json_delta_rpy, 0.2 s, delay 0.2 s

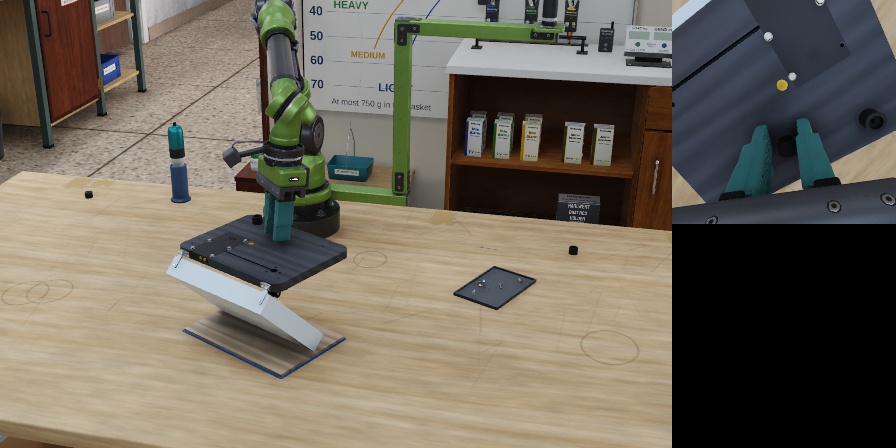R 431 91 187, 8 -8 -99, -73 -68 0, 27. Camera 1824 575 840, -88 -24 -40, -26 97 -1

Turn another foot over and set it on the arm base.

{"arm": {"position": {"x": 0.6, "y": 0.0, "z": -0.9}, "rotation": {"roll": 0.8, "pitch": 0.7, "yaw": -0.1}}}
